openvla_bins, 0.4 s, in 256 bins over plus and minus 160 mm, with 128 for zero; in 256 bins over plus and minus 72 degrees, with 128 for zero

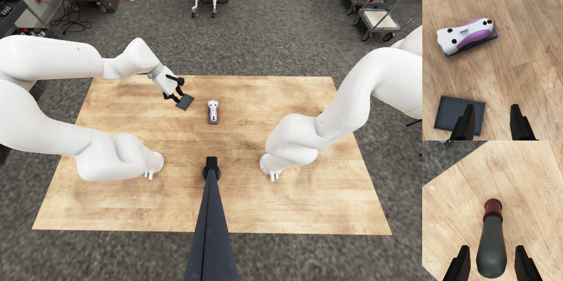R 722 -239 716, 0 35 94, -52 80 -30, 50. L -177 -239 750, 44 48 76, -36 87 -34, 40. Camera 782, 0 -36 -93

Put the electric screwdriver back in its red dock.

128 118 106 128 128 128 143 128 128 128 128 128 128 113
